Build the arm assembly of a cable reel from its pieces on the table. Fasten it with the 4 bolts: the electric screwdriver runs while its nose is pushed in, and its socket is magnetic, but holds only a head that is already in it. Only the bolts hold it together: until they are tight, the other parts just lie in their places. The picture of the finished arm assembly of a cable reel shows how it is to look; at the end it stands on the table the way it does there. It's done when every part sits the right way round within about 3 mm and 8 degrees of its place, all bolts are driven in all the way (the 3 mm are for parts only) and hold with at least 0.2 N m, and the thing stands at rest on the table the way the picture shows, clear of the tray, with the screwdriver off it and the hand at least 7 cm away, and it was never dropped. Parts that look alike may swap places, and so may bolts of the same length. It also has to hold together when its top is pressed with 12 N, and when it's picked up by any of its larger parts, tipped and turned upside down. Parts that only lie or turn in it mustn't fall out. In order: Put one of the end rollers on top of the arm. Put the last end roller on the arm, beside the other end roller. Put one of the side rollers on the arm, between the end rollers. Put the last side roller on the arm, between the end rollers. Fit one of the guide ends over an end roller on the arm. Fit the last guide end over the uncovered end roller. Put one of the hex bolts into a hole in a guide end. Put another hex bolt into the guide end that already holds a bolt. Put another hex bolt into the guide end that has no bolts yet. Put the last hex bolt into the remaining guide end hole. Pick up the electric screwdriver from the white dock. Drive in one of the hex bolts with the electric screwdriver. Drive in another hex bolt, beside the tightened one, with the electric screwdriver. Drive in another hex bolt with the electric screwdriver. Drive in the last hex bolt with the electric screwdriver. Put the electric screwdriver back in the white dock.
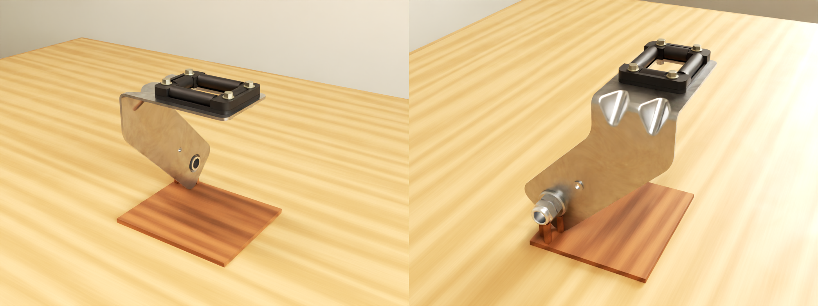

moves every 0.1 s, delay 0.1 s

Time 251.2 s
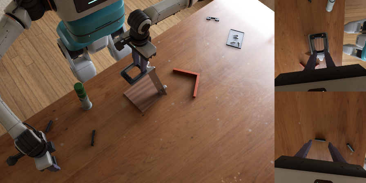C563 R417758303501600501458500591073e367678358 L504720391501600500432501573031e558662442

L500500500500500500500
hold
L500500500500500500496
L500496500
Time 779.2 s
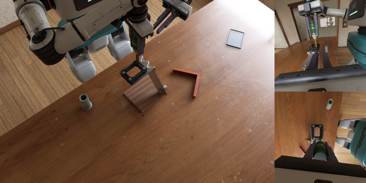C563 R501696396500600500444500583037e437647361 L520708429435516426424497565017e544696552

R500493500e497488502
R499484500500498500500e494477506
R497475500500497500500e491471507
R491473497500495500500
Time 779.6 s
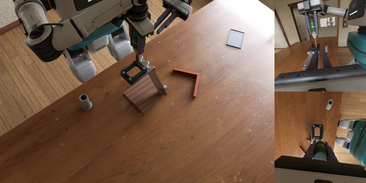C563 R501694396500600501444499583037e436642362 L520708429435516426424497565017e544696552

R482481492500493500500e479482498
R471493486500492500500e467489491
R462500482500491500500
R457505480500491500500
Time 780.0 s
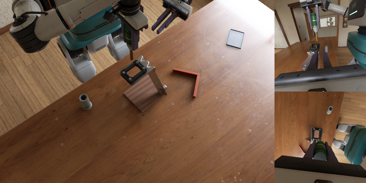C563 R493685392500600500436500577037e426634361 L520708429435516426424497565017e544696552

R456508479500491501500
R456512479500491501500e455514488
R458516479500491501500
R460520481500491501500
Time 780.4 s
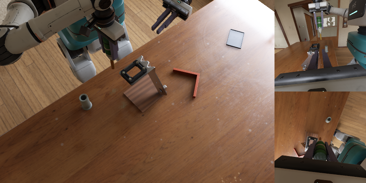C563 R474689383501600500426500567037e407639354 L520708429435516426424497565017e544696552

R463524482500491501500
R464528483500491501500
R465530484500491501500
R466532485500492500500e459520507
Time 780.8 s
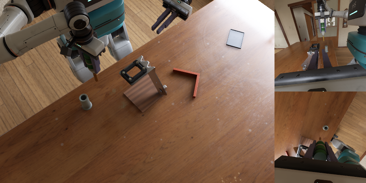C563 R458700375500600500417500556037e387649352 L520708429435516426424497565017e544696552

R469532487500493500500
R476532490500494501500
R484532492500496501500
R492532495500498500500
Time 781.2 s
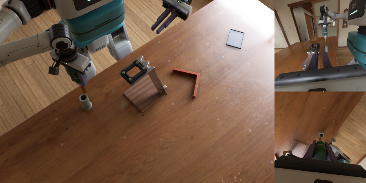C563 R444715369500600501411500546037e371658355 L520708429435516426424497565017e544696552

R496533499
R499532500
R500530500
R500527501
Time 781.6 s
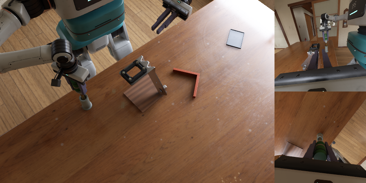C563 R442730368500600501410500544037e367665357 L520708429435516426424497565017e544696552

R500522501
R500516500
R500511499
R500506500
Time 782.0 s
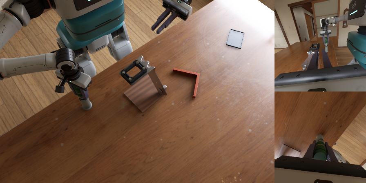C563 R442740368500600501410500544037e367669357 L520708429435516426424497565017e544696552

R500503500
hold
hold
hold
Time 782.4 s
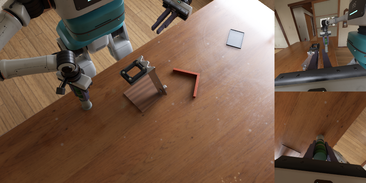C563 R442742368500600500410500544037e367670357 L520708429435516426424497565017e544696552

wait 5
R499501501500500501516
hold
hold
hold
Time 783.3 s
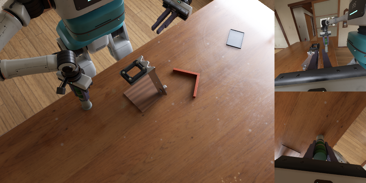C563 R442742368500600500410500544037e368670357 L520708429435516426424497565017e544696552

hold
hold
hold
R501496500
R501491500
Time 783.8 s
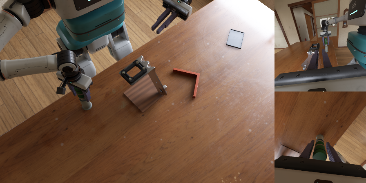C563 R442743368499600500410499544053e368670357 L520708429435516426424497565017e544696552

R500483499
R500477499
R500472499
R500468499
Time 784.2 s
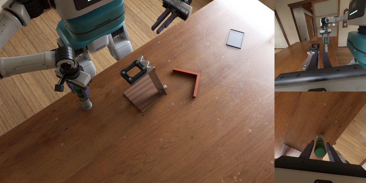C563 R442736368500600500410500545053e368667357 L520708429435516426424497565017e544696552

R500467500
R501468500
R500472499
R500476500
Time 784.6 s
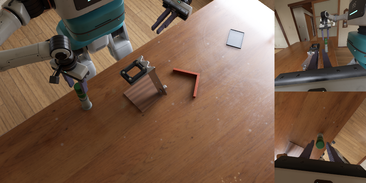C563 R442723368500600500410500544053e368663356 L520708429435516426424497565017e544696552

R499483501
R499489501
R500495500
hold
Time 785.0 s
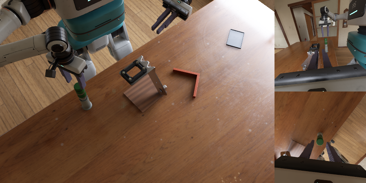C563 R442713368500600500410500544053e369660356 L520708429435516426424497565017e544696552

R500500500
hold
hold
hold
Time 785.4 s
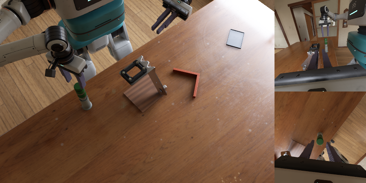C563 R442713368500600500410499544053e369660356 L520708429435516426424497565017e544696552

hold
hold
hold
hold
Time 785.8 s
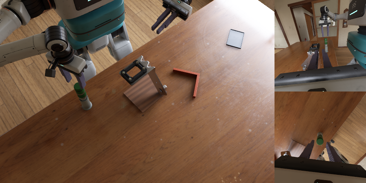C563 R442713368500600500410499544053e369660356 L520708429435516426424497565017e544696552

done
